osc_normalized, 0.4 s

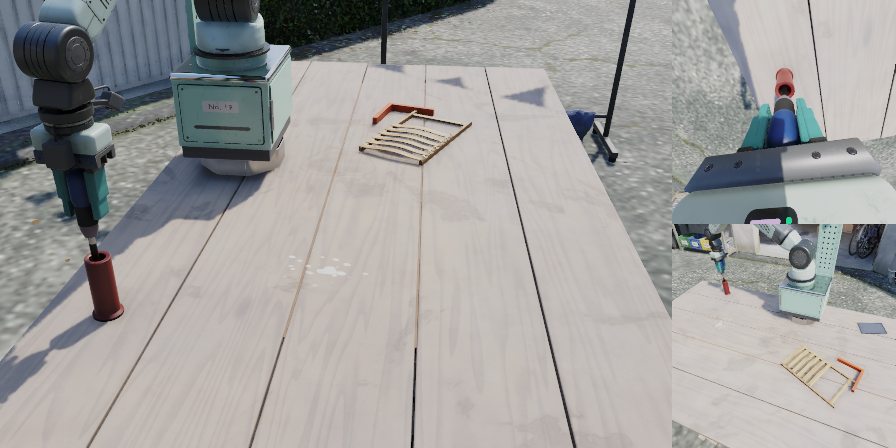R -65 -616 187, 0 0 -100, 99 -10 0, 35. Camera 402 -1425 634, -11 87 -48, 99 13 0

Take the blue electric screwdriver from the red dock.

[0.004, -0.004, 0.279, 0.000, 0.000, 0.000, 1.00]
